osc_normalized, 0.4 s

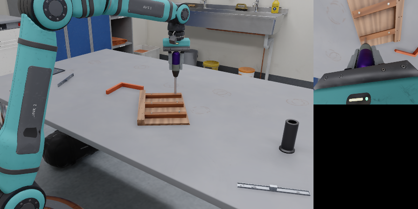R 782 146 152, 0 0 -100, -84 54 0, 35. Base. Camera 40 -858 526, 49 77 -41, 84 -54 -1

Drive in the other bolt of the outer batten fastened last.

[0.000, -0.001, -0.003, 0.000, 0.000, 0.000, 0.55, 0.000, 0.000, 0.000]
